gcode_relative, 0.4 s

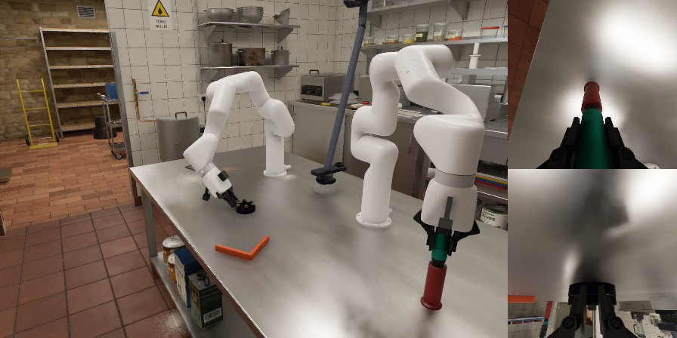R 455 -66 35, -42 54 -73, -79 -61 0, 16. L 301 711 175, 0 -1 -100, 45 -89 1, 32. Camera 1022 1076 584, -48 -82 -31, -86 51 -2

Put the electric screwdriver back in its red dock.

T1 G91 G1 X0.0 Y-0.1 Z0.0 A0.0 B0.0 C0.0 S0.0
T2 G91 G1 X0.6 Y0.0 Z-3.6 A0.2 B0.0 C-0.1 S0.0
